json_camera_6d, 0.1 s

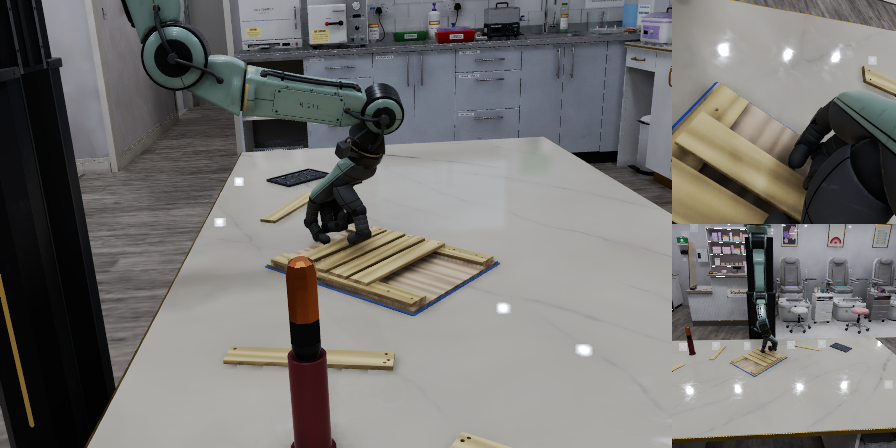R 8 39 1220, 15 98 11, -72 3 70, 30, tips 22 23 129, 22 90 130, 8 53 89, -13 48 80. Base. Camera 445, -5 -95 -32
{"arm": {"position": [0.008, 0.039, 1.220], "rotation": [-0.681, 0.184, -0.709, -0.718, 0.027, 0.696], "gripper": 0.030, "thumb": [0.022, 0.023, 0.129], "index": [0.022, 0.090, 0.130], "middle": [0.008, 0.053, 0.089], "ring": [-0.013, 0.048, 0.080]}, "base": [0.000, 0.000, 0.000]}

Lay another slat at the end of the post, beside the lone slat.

{"arm": {"position": [0.001, 0.032, 1.222], "rotation": [-0.681, 0.184, -0.709, -0.718, 0.027, 0.696], "gripper": 0.030, "thumb": [0.022, 0.023, 0.128], "index": [0.021, 0.090, 0.131], "middle": [0.008, 0.053, 0.090], "ring": [-0.013, 0.048, 0.080]}, "base": [0.000, 0.000, 0.000]}
